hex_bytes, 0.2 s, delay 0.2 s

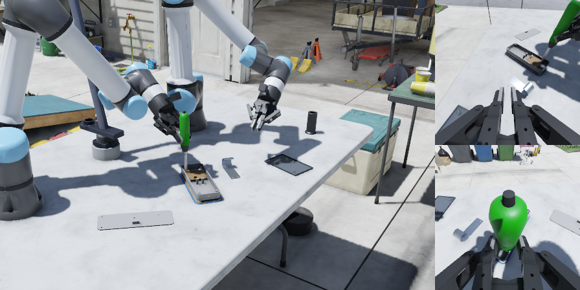R -101 608 1483, 59 60 -55, -68 -1 -74, 31. L 153 607 1593, -37 57 -74, -90 -1 44, 12. Camera 758, 1 40 92, 100 -2 0

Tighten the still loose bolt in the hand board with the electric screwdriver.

7F7800807800800800BEF800800800800800800DC0
